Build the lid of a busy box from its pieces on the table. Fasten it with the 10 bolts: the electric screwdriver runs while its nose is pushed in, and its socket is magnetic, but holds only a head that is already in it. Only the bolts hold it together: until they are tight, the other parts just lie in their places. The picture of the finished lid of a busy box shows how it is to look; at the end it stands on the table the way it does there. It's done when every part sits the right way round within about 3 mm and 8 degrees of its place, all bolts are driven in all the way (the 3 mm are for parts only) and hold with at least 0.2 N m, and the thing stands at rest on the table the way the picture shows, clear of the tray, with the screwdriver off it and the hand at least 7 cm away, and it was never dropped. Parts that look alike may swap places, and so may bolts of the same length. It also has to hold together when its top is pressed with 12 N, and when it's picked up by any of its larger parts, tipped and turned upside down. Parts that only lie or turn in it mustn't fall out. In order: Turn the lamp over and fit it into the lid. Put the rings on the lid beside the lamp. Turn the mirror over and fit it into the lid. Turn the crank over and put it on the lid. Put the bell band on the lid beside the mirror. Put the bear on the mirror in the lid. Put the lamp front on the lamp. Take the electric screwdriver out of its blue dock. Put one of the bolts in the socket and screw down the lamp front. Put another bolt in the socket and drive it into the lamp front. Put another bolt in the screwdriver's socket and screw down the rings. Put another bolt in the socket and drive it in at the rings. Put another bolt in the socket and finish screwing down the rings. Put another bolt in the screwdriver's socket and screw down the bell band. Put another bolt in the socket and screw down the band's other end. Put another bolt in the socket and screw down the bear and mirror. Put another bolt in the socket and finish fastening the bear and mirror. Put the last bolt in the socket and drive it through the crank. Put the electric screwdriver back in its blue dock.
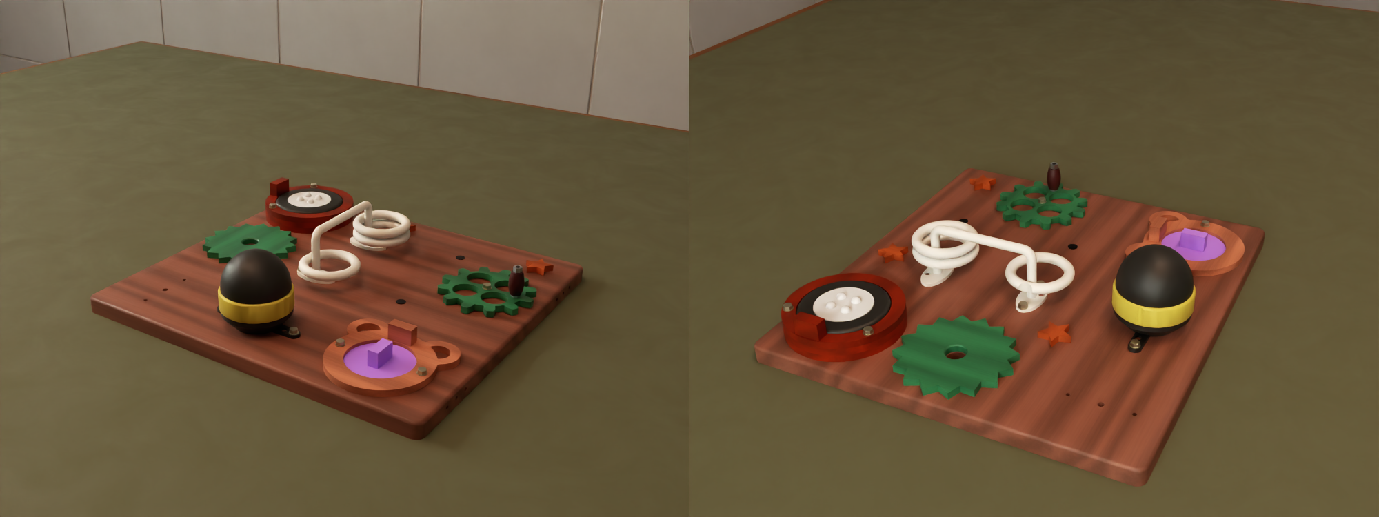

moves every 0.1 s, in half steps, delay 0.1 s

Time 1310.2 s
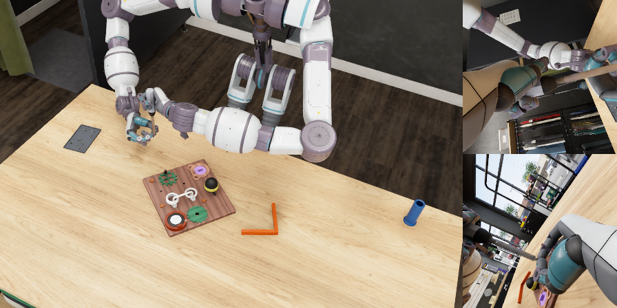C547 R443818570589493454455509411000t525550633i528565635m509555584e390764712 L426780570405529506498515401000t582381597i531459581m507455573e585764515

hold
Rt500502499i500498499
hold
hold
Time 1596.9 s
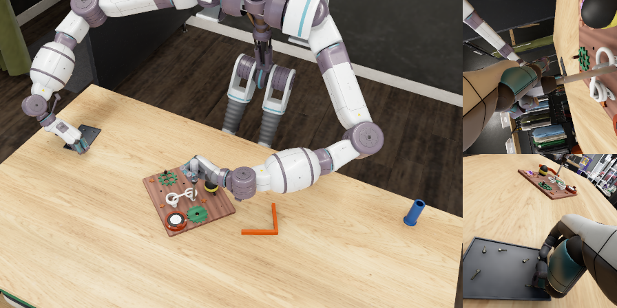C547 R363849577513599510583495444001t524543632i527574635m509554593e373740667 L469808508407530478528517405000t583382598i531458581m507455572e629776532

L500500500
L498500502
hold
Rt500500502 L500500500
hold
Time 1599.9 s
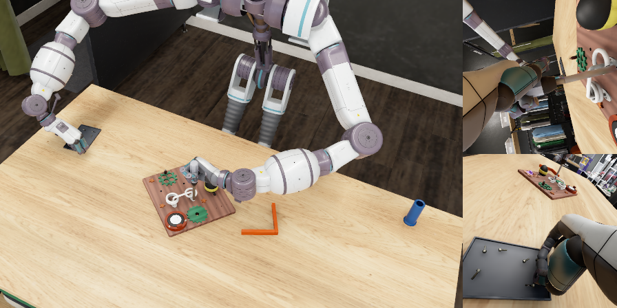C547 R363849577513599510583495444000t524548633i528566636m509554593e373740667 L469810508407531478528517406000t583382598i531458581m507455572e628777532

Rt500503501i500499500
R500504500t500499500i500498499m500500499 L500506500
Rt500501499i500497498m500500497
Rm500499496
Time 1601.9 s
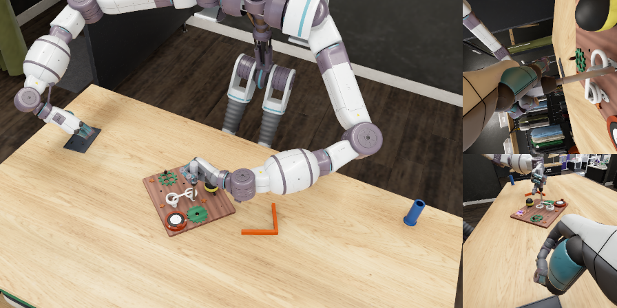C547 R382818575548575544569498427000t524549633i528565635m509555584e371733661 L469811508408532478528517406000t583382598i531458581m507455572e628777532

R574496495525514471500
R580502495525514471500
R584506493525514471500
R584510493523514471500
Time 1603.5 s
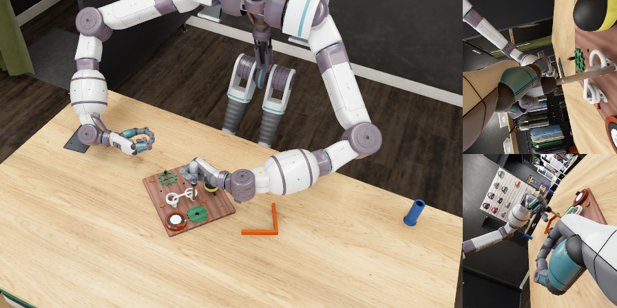C547 R443818572590494543543507410000t524549633i528565635m509555584e377754659 L469812508408532478528517406000t583382598i531458581m507455572e628777532

R506500498502502498500
hold
L502508500
hold
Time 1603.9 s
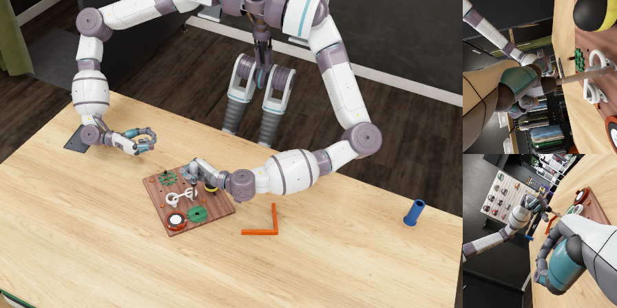C547 R444818571590493542543508410000t524549633i528565635m509555584e377754659 L469812508408532478528517406000t583382598i531458581m507455572e628777532

Ri500498500 L502510500
hold
Rt500502499
hold
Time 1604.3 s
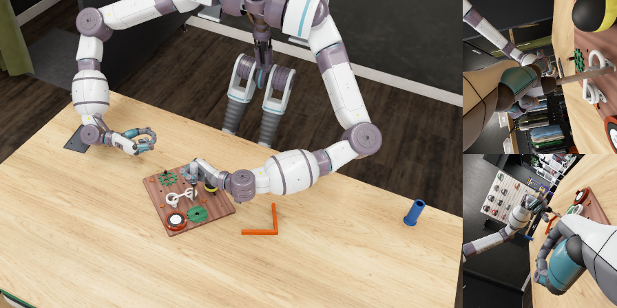C547 R444818571590493542543508410000t524548633i528564636m509555584e377754659 L469812508408532478528517406000t583382598i531458581m507455572e628777532

hold
hold
hold
L500508500
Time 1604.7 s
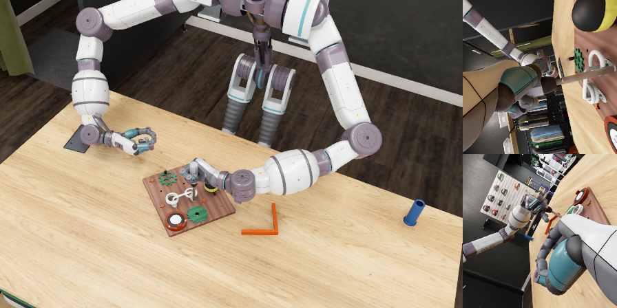C547 R444818571590493542543508410000t524548633i528564636m509555584e377754659 L469812508408532478528517406000t583382598i531458581m507455572e628777532

hold
hold
L502508500
hold
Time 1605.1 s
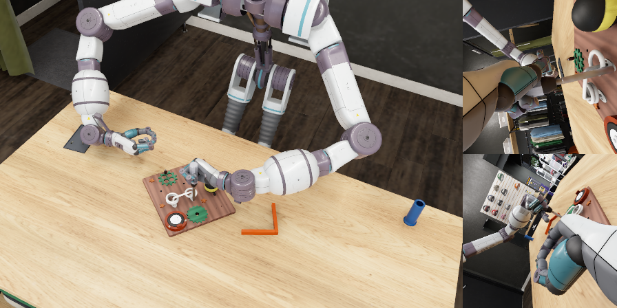C547 R444818571590493542543508410000t524548633i528564636m509555584e377754659 L469812508408532478528517406000t583382598i531458581m507455571e628777532

hold
Ri500499499
hold
hold
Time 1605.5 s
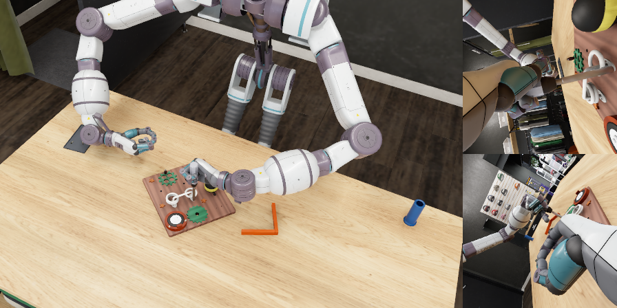C547 R444818571590493542543508410000t524549633i528564636m509555584e377754659 L469812508408532478528517406000t583382598i531458581m507455571e628777532

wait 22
Rt501502498 L500504500
L500498500
L504498490508500504500
Ri500499500 L511502472522500509500
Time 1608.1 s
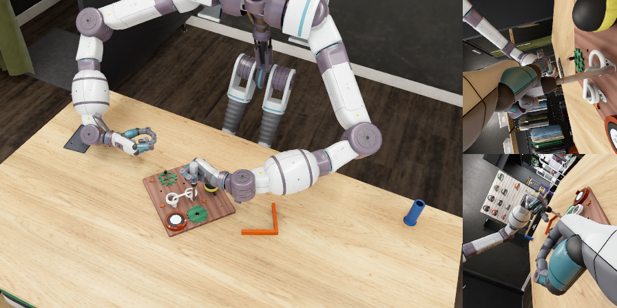C547 R444818571590493542543508410000t524548633i528564635m509555584e377754659 L469812508408532478528517406000t583382598i531458581m507455571e628777532

L515506459534498513500
R500500500 L516508455538498513500
Rt500502499 L516512455540500513500
L516516457540500513500
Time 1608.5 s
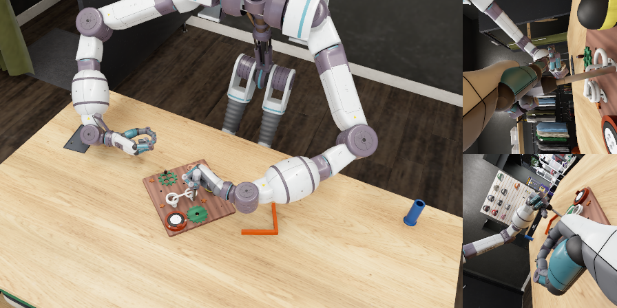C547 R444818571590493542543508410000t524549632i528565636m509555584e377754659 L472813500405529485526541413000t583382598i531458581m507455572e624784536

L513514466532500511500
L507506482
L500496496
L498492500
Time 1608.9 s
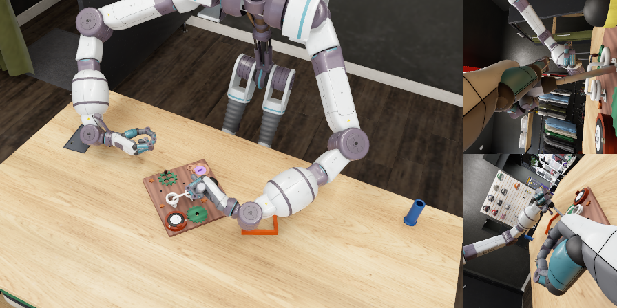C547 R444818571590493542543508410000t524549632i528565636m509555584e377754659 L474815495403524490523557421000t584382598i531458581m507455572e620788537

L500492502
L500494500
hold
hold
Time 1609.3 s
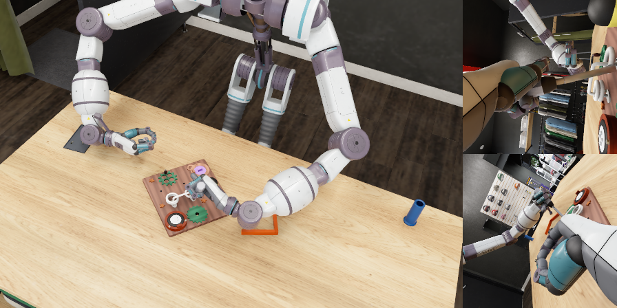C547 R444818571590493542543508410000t524549632i528565636m509555584e377754659 L473813495404524489523557421000t584382598i531458581m507455572e621787537

hold
hold
Rt500502500i500498499
hold
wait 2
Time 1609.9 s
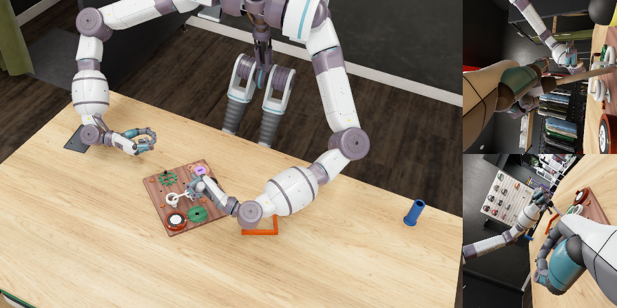C547 R444818571590493542543508410000t524549633i528565636m509555584e377754659 L473813495404524489523557421000t584382598i531458581m507455572e621787537

hold
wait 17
Ri500497498
hold
hold
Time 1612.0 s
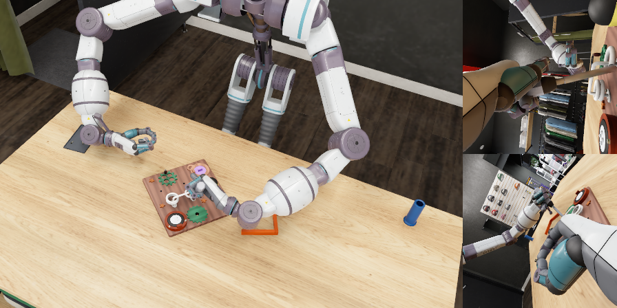C547 R444818571590493542543508410000t524549633i528564636m509555584e377754659 L473813495404524489523557421000t584382598i531458581m507455572e621787537

hold
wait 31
L500496500
L500486500
L502470496
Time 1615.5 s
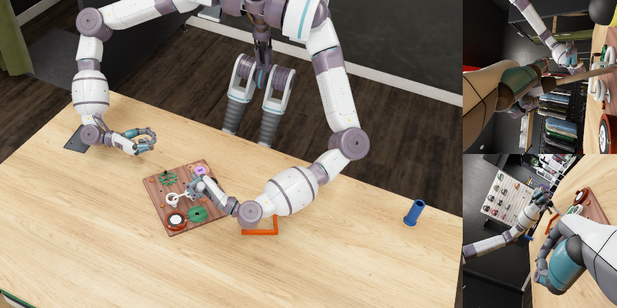C547 R444818571590493542543508410000t524549633i528564636m509555584e377754659 L473813495404524489523557421000t584382598i531458581m507455572e621787537

L502446492
L500428494
L492422508498502498500
L479428529494504498500
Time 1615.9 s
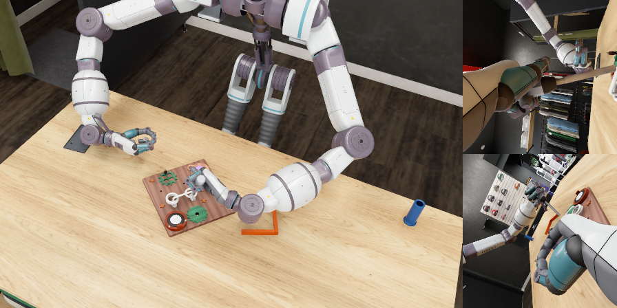C547 R444818571590493542543508410000t524549633i528564636m509555584e377754659 L473800494404525490523556421000t584382598i531458581m507455572e624782534

L462438551490506498500
L452450568488508498500e491478480
L443454576486508498500
L443454578486508496500
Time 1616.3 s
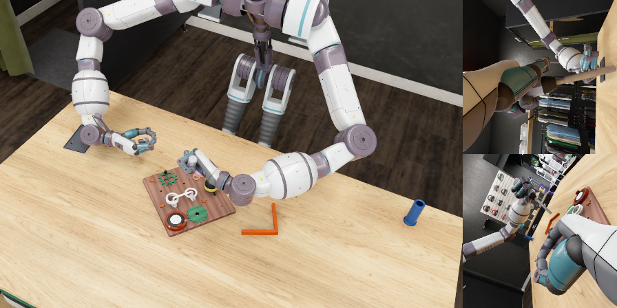C547 R444818571590493542543508410000t524549633i528564636m509555584e377754659 L464788507404525492520549415000t584382598i531458581m507455572e622778530

L443454580486510496500
L445454578486510496500
L447452576486510496500
L447450576486508496500
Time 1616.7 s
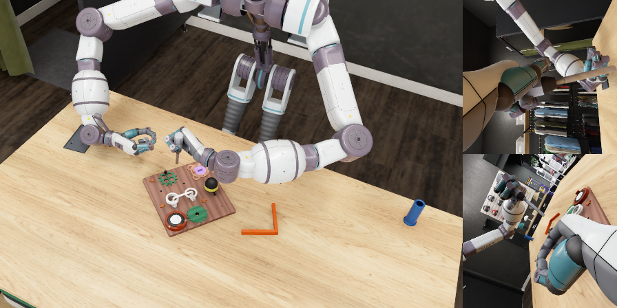C547 R444818571590493542543508410000t524549633i528564636m509555584e377754659 L452779523404527495516540410000t584382598i531458581m507455572e616773525

L447452576486508496500
L447454576486510496500
L445454576486510496500
L445456576486510496500
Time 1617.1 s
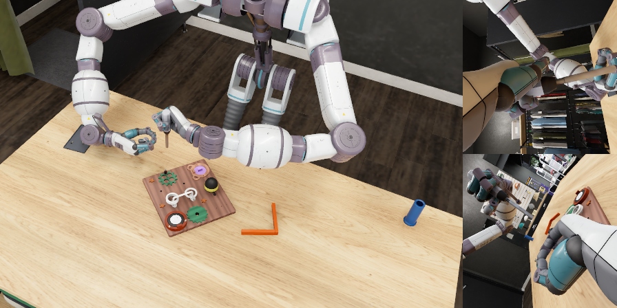C547 R444818571590493542543508410000t524549633i528564636m509555584e377754659 L441770538404528497511530405000t584382598i531458581m507455572e606766518

L447456578486508496500
L449458576486508496500
L451456572488508496500
L454460564488508496500
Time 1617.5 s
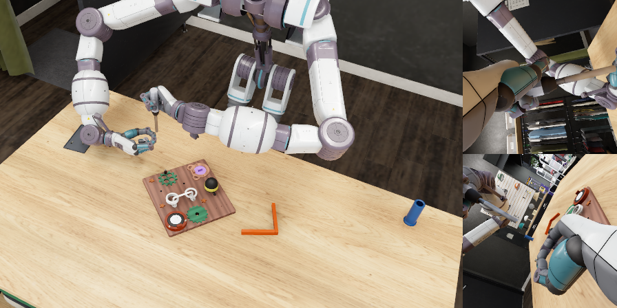C547 R444818571590493542543508410000t524549633i528564636m509555584e377754659 L430761554405530500506520402000t584382598i531458581m507455572e593754511

L460468551490506496500
L471476539492506498500
L483484525496504498500
L492488514498502498500
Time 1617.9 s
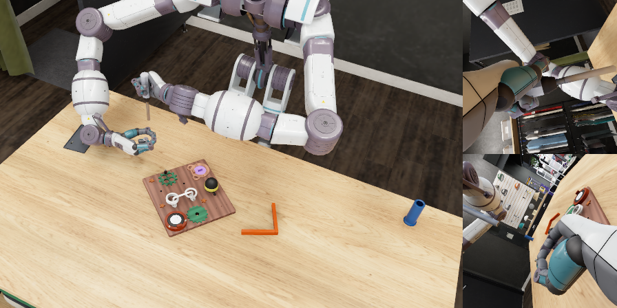C547 R444818571590493542543508410000t524549633i528564636m509555584e377754659 L424757563405531502503515401000t584382598i531458581m507455572e584746508

hold
hold
hold
hold
hold
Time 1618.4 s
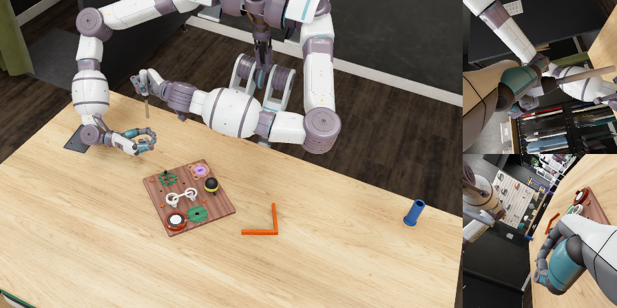C547 R444818571590493542543508410000t524549633i528564636m509555584e377754659 L423756564405531502503514401000t584382598i531458581m507455572e582744508

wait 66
R500500500500502500500 L502502502
R500500500500504500500 L502510504
R500500502500510500500i500498499 L504522508
R498500502500518500500 L506536512
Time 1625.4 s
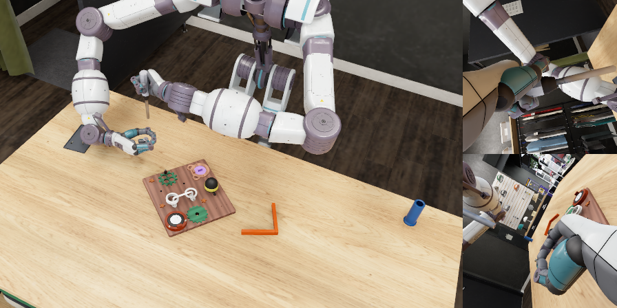C547 R444818571592493539540508409000t524549633i528564636m509555584e377754661 L423758564405531502503514401000t584382598i531458581m507455572e583746508

R498500504500526500500 L507550518
R498500506500530500500 L507562522
R498500506500532500500 L507564526
R498500504500534500500 L507560524498500498500
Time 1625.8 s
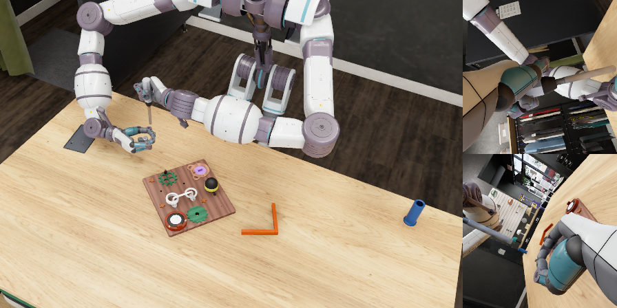C547 R444819571598493521521508403000t524549633i528564636m509555584e376752671 L425770568405531502503514401000t584382598i531458581m507455572e584753511

R498500504500534500500 L507548518
R500500504500530500500 L506534510
R500500504500524500500 L504518504
R500500502500518500500
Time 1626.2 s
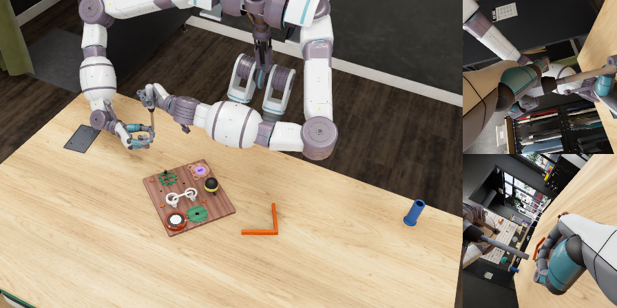C547 R444818571600493501501508400000t524549633i528564636m509555584e376750681 L426778571405531502503513401000t584382598i531458581m507455571e584757512

L500502500
R500500500500504498500
L500500500
hold
